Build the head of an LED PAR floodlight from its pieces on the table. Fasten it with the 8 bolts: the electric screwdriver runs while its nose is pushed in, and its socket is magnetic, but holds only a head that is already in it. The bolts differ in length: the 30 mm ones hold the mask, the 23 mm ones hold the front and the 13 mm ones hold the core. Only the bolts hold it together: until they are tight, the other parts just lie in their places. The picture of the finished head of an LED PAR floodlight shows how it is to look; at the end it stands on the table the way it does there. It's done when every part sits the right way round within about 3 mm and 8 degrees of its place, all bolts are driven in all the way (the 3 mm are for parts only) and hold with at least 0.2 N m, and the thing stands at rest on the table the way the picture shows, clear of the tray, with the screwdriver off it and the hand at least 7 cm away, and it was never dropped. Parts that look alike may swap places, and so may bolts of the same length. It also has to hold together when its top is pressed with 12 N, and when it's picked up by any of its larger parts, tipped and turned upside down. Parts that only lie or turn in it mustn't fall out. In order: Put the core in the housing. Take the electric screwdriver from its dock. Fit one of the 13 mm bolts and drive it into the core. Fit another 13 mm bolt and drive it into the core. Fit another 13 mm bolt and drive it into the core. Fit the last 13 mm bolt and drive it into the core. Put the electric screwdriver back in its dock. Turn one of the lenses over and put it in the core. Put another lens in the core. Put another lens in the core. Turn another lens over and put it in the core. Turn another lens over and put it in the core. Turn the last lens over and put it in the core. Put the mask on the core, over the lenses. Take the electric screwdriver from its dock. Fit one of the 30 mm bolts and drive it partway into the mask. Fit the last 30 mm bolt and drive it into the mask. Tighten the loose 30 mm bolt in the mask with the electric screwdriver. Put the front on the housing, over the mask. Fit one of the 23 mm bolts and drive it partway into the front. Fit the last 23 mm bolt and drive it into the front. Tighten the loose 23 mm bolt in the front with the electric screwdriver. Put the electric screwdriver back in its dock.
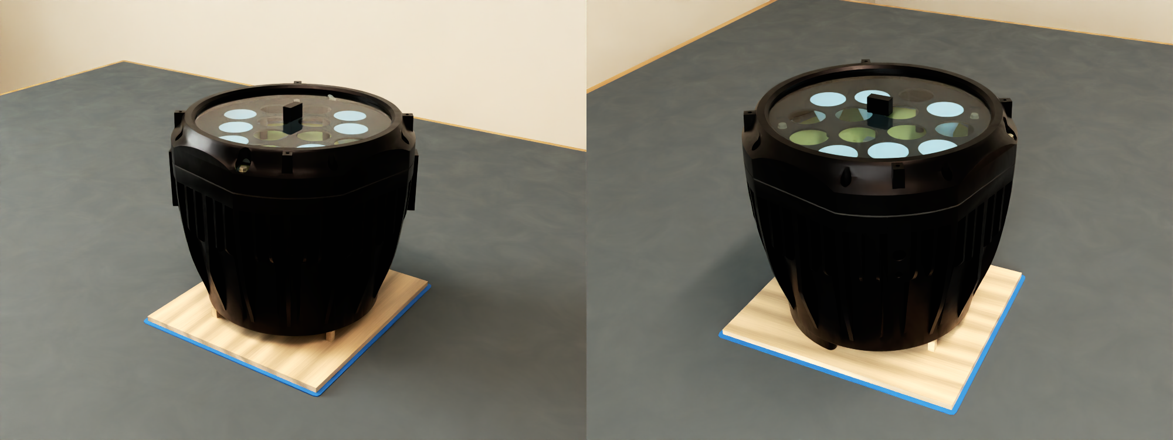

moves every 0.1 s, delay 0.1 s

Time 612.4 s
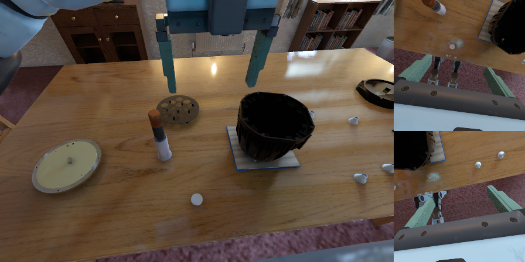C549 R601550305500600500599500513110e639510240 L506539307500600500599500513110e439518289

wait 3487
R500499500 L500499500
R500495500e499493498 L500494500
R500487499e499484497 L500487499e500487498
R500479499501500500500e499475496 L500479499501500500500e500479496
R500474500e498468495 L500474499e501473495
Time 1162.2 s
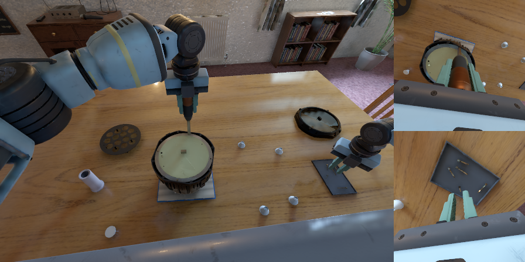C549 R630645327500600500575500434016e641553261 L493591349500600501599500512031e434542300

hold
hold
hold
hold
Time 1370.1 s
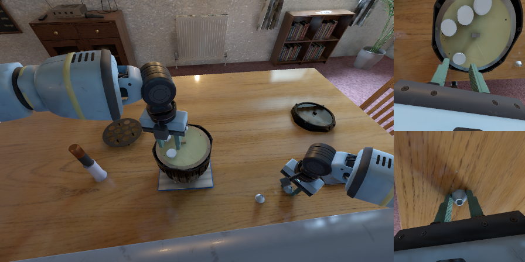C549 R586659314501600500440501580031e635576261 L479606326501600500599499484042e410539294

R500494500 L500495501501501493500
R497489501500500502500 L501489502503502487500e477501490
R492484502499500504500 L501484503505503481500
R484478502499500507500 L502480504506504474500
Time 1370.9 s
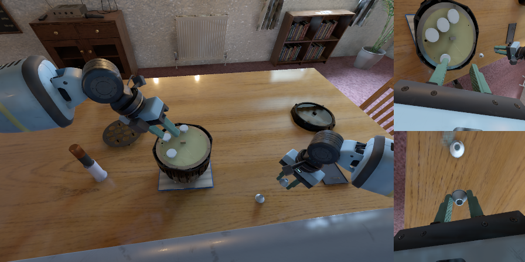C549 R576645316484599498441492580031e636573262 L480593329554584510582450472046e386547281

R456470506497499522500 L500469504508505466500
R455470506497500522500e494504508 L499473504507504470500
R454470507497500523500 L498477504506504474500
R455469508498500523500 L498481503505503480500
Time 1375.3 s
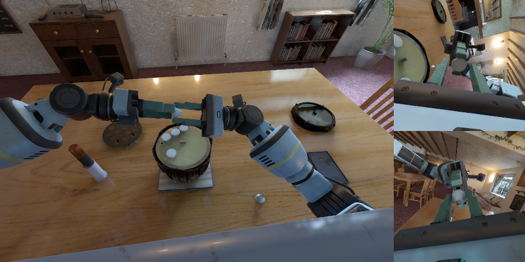C549 R484575332404475487501451587031e585610281 L485576332596525513528416454046e379571269

L504502500
hold
L500500500
L499500500500500500460
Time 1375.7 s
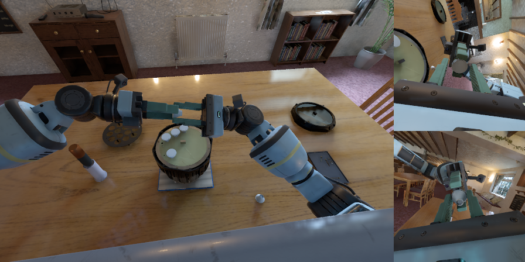C549 R484575332404475487501451587031e585609281 L486576332596524513528416454046e380572270

L499500500500500500460
L500500500500500500460
hold
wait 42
R500500499500500500515
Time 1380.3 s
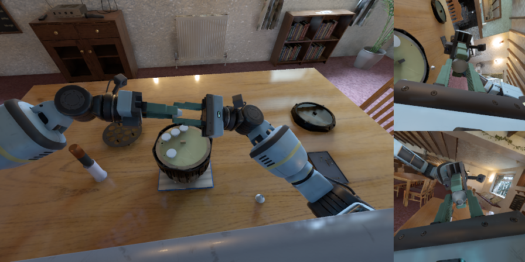C549 R484575332404475487502451587031e585609281 L486576332596524513528416454031e380572270

hold
R500500500
hold
R502500501 L499499500
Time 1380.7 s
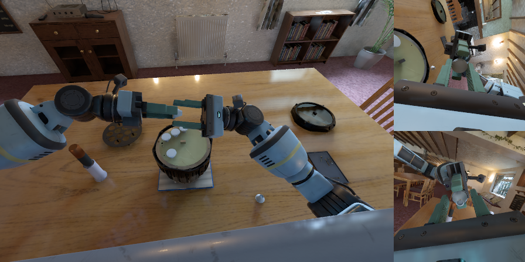C549 R484575332404475487502451587046e585610281 L486576332596524513528416454031e380572270

R506501501 L496498500
R512505500500500499500 L494499499500500502500
R518511499501500495500 L494503498500501505500
R524518497502500490505 L497507498500501510500
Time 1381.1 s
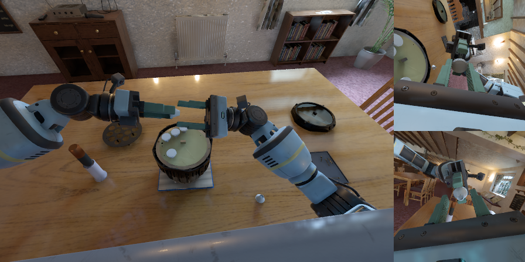C549 R488577332404476487501451587046e587610280 L484576331596527513530416454031e379571269

R529524493502500485500e538485494 L500512497499501516500
R532530489502500480500 L505518496498502522500
R533536486503500475497 L509523496497503527500
R534541485503500471500 L511527496497502531500e522462529
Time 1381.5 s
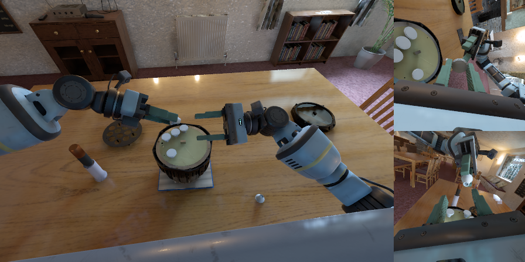C549 R501589328401502487488450586051e602604277 L485583330585551510549426454031e379563273

R535542486504500470500 L510528496498502533500
R537542485504499469500 L510527496498503533500
R538542484504499469500e528467496 L511526497498503533500
R538542485504500469500 L510525497498502532500
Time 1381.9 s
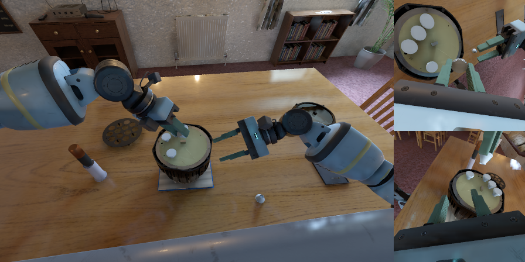C549 R516607321412547489466456583048e619591274 L490595328551586504577456454031e392548286

R539543486503500469500 L509523497498502530500e556477523
R540543486503500469500 L508523497498502526500
R541539486504500469500 L507521499499502521500
R541537485504500469500 L505520500499501514500
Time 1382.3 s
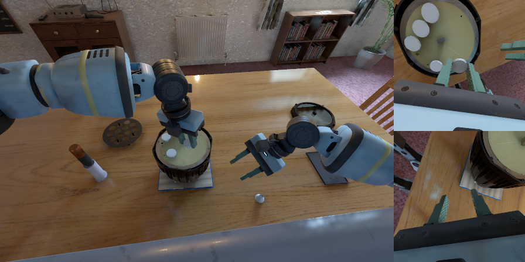C549 R534627315443582493448472581048e627581273 L494605327511599500587490452031e415539296

R540535486504500470500 L502516500499501508500
R537532487503500472500 L500514500
R531528488502500476500 L500510501500500501500
R523522490502500481500 L501506500
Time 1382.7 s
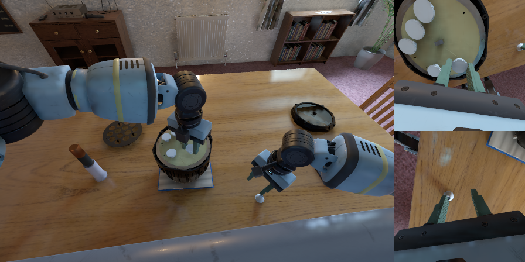C549 R551641309483598498441492580048e628580272 L495612328500600499587499451031e425541299

R516515493502500487500 L501503500
R510508495501500492500
hold
R500501499
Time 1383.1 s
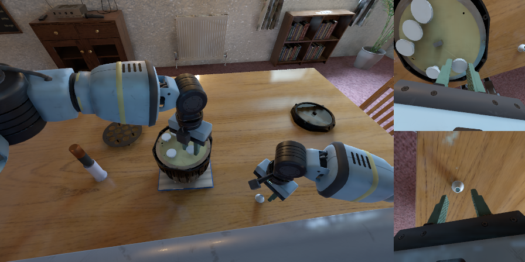C549 R557647306500600500440500580048e626582273 L495613328500600499587500451031e426542299

hold
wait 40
L500502500
L500503500
L500504500
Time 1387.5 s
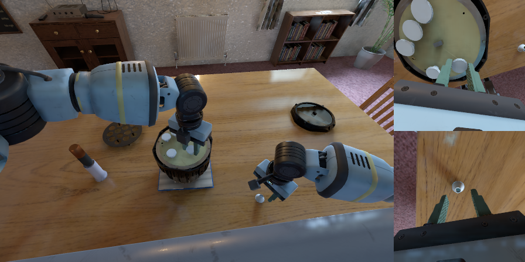C549 R557647306500600500440500580048e626582273 L495614328500600499587500451031e426542299

L500504500
L500505500
L500504500
hold
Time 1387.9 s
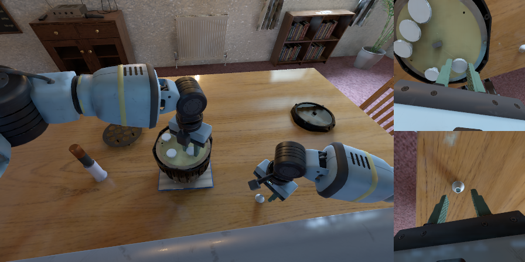C549 R557647306500600500440500580048e626582273 L495616328500600499587500451031e426543299

L500501499
hold
hold
hold
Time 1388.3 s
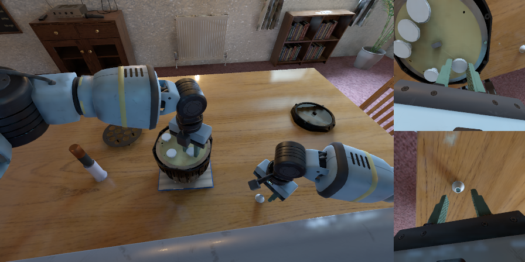C549 R557647306500600500440500580048e626582273 L495616328500600500587500451031e426543299

hold
L500501500500500500514
L500501500500500500511
hold
hold
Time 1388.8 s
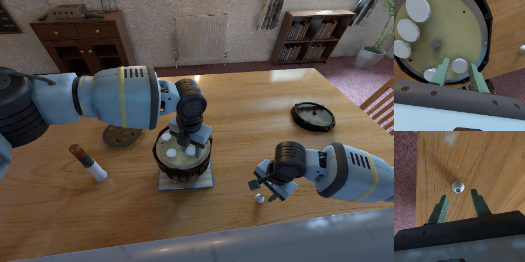C549 R557647306500600500440500580048e626582273 L495616328500600500587500451042e426543299

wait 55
R500502500 L500499500
R500505499 L500498500
R501509498 L500496500
R501513498 L500494500
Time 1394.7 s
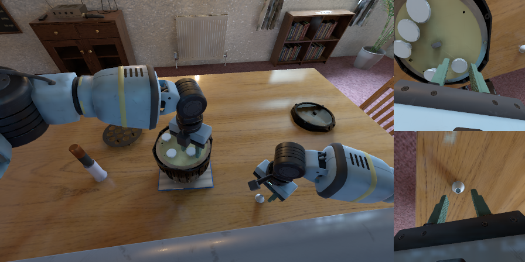C549 R557648306500600500440500580048e626582272 L495616328500600500587500451042e426543299

R500515499 L500491500
R500517499 L499488501e500490500
R500516499 L499486501
R499512499 L500487500
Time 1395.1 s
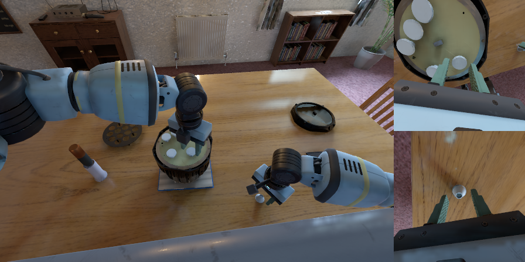C549 R558654305500600500440500580048e626585271 L495612328500600500587500451042e425540299

R499507500 L500488500
R500504500 L500491500
R500502501 L500494500
L500498500
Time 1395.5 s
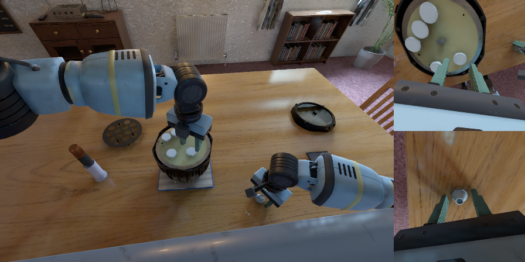C549 R557658305500600500440500580048e625586271 L495607328500600500587500451042e425537298

R500500500
R500500500500500499460
R500500500500500499460
R500500500500500500460
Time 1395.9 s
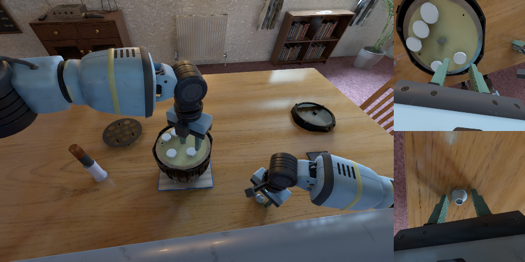C549 R557658305501600500440501580044e624587271 L495606328500600500587500451042e425537298

R500499500500500501469
hold
hold
hold
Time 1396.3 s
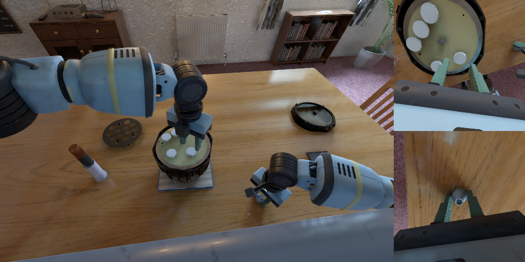C549 R557658305500600500440500580031e625586271 L495606328500600500587500451042e425537298

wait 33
L500500500500500500504
R500499500 L499498500500500497500
R500496501 L497495500500500493500
R497490501500500501500 L495490501501499488500
R494483501500500503500 L494485503502498482500
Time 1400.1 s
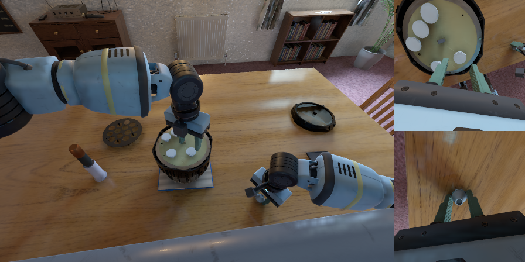C549 R557657305500600500440500580031e625586271 L494605328505600500587496451046e421538298

R488477503499500508500 L491480503502498474500e449511483
R480471505498500513500 L488476502501498468500
R472467508498499518500 L486472502502498465500
R465466511497499522500 L486471502502498465500
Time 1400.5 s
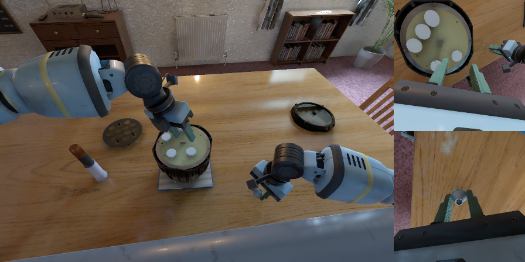C549 R552648307489599498440494580031e626583272 L490597329541591503581465453046e400543291

R462464513497500526500 L486468503502497465500e456532466
R461463513496500528500 L485469504502497464500
R460463513496500528500 L485471504502498467500
R459461514497500528500 L487474503502498473500
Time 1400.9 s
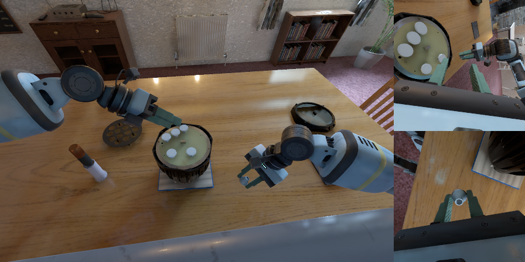C549 R536632312453588493445477580031e626582273 L484583330581558508555430454046e381557276

R461460514497500528500 L491481503502498479500
R462459514497500528500 L494487502501499485500
R462459515496500528500e483517507 L496493501500500491500
R462458517496501528500
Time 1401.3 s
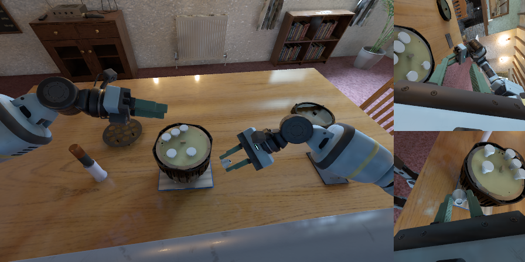C549 R518614318421561490458460582031e622587275 L479574331595529512531417453046e376569267

R462458518497501528500
R463459517497500528500
R463460515497500528500
R464460513497500527500
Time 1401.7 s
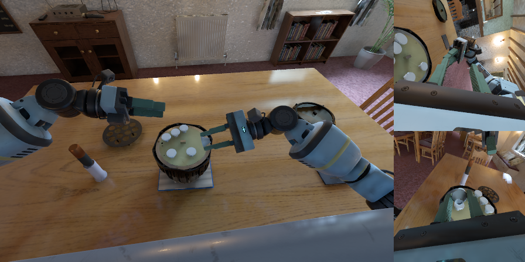C549 R502595326403522487478451584031e609597279 L479574331596526512528416453046e376570267

R468463511497500524500e459522505
R474468510497500521500
R482475508498501516500
R488484504499501511500
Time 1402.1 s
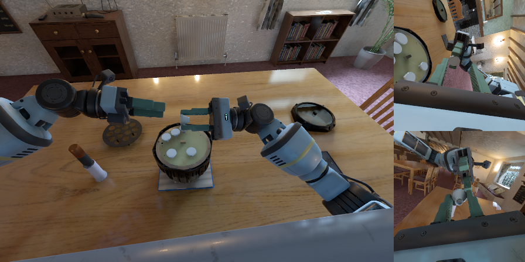C549 R488579331402485487496450586031e591607281 L479574331596526512528416453046e376570267

R493492502499500506500
hold
R500499500
hold
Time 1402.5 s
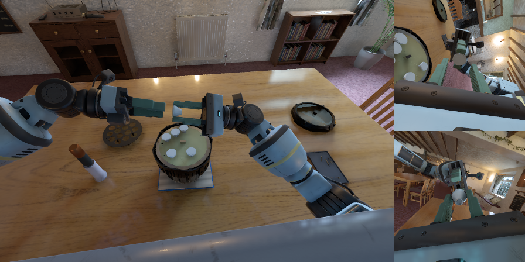C549 R484575332404474487502451587031e584610281 L479574331596526512528416453046e376570267

hold
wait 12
L501500500
L504500501e501496502
L507501501
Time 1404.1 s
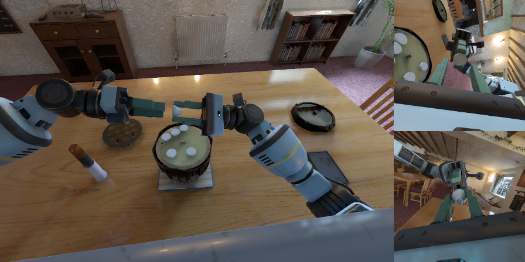C549 R484575332404475487501451587031e584610281 L479574331596526512528416453046e376570267

L510501501
L511503501
L511502501
L510502501
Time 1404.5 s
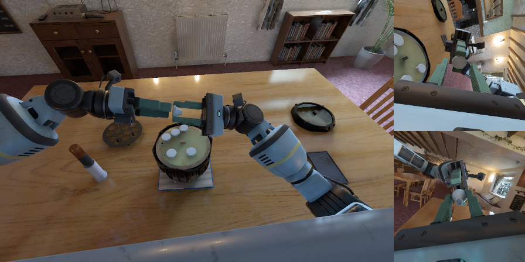C549 R484575332404475487501451587031e584610281 L483575332596526511528416453046e378570269

L507502501
L504502501
L502501501
hold
